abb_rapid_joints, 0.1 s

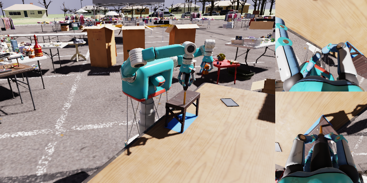R joints 121 55 -90 80 -60 97 40, 496 -192 324, 0 -1 -100, -99 -17 0, 28, tips 0 -20 122, 21 0 123, 0 21 122, -20 0 122. L joints 92 78 -54 114 -66 107 63, 385 289 280, 0 0 -100, 100 0 0, 11, tips 0 12 111, 96 0 108, 0 -12 111, -96 0 109. Torso joints 338. Base. Camera 1070 -1144 722, -67 64 -38, 70 71 -2
T_ROB_R: MoveAbsJ [121.4,54.6,-89.5,80.0,-59.6,97.5,40.4], vmax, fine, tool0;
T_ROB_R: g_MoveTo 27.6;
T_ROB_R: Set_thumb [0.0,-20.4,122.4];
T_ROB_R: Set_index [20.7,0.0,122.8];
T_ROB_R: Set_middle [0.0,20.6,122.3];
T_ROB_R: Set_ring [-20.3,0.0,122.2];
T_ROB_L: MoveAbsJ [92.2,78.1,-53.7,114.4,-65.6,106.6,62.5], vmax, fine, tool0;
T_ROB_L: g_MoveTo 10.9;
T_ROB_L: Set_thumb [0.0,12.2,111.4];
T_ROB_L: Set_index [96.5,0.0,108.2];
T_ROB_L: Set_middle [0.0,-12.1,111.1];
T_ROB_L: Set_ring [-95.8,0.0,108.8];
Set_torso [337.7];
Set_base [0.0,0.0,0.0];

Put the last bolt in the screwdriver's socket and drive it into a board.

T_ROB_R: MoveAbsJ [121.8,54.4,-89.3,79.1,-59.3,98.4,40.1], vmax, fine, tool0;
T_ROB_R: g_MoveTo 12.5;
T_ROB_R: Set_thumb [1.0,2.6,109.3];
T_ROB_R: Set_index [-12.4,-1.0,100.8];
T_ROB_R: Set_middle [4.0,-11.2,101.5];
T_ROB_R: Set_ring [10.7,0.0,102.2];
T_ROB_L: MoveAbsJ [92.2,78.2,-53.7,114.4,-65.6,106.6,62.5], vmax, fine, tool0;
T_ROB_L: g_MoveTo 10.8;
T_ROB_L: Set_thumb [0.0,12.7,111.4];
T_ROB_L: Set_index [97.1,0.0,107.9];
T_ROB_L: Set_middle [0.0,-12.6,111.1];
T_ROB_L: Set_ring [-95.8,0.0,108.9];
